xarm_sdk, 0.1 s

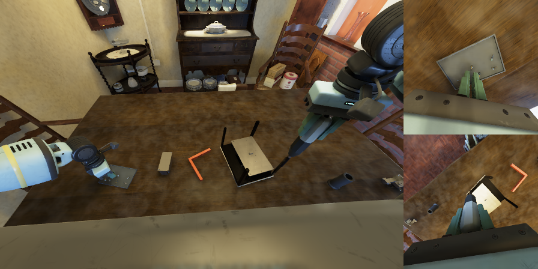R 350 -301 372, -1 -1 -100, 36 93 -1, 33. L 427 390 41, 0 0 -100, -78 -62 0, 7. Base. Camera 142 -5 632, 64 -4 -77, -6 -100 0
right.set_servo_cartesian([350.0, -301.0, 372.1, -179.6, -0.1, 159.1])
right.set_gripper_position(253)
left.set_servo_cartesian([426.8, 390.3, 41.5, 179.9, 0.2, -51.6])
left.set_gripper_position(54)
base.move(0.0, 0.0, 0.0)

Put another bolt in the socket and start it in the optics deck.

right.set_servo_cartesian([349.8, -300.8, 373.5, -179.6, -0.1, 159.1])
right.set_gripper_position(172)
left.set_servo_cartesian([425.8, 390.4, 38.5, 179.9, 0.2, -51.6])
left.set_gripper_position(69)
base.move(0.0, -0.2, 0.0)
